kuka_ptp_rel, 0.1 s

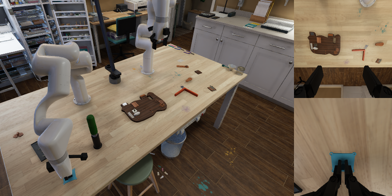R joints -19 39 -15 98 12 46 -113, 563 -635 30, -1 0 -100, 96 -27 -1, 7. L joints 63 -26 -23 111 -10 93 -139, 362 150 399, 0 0 -100, 0 100 0, 89. Camera 1099 -630 826, -57 53 -63, 66 75 2

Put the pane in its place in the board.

R: PTP_REL {A1 0.08, A2 -0.65, A3 -0.12, A4 -0.03, A5 -0.22, A6 0.67, A7 0.13}
R: GRIP(0.1)
L: PTP_REL {A1 -0.69, A2 -0.36, A3 0.21, A4 0.64, A5 -0.03, A6 -0.27, A7 2.11}
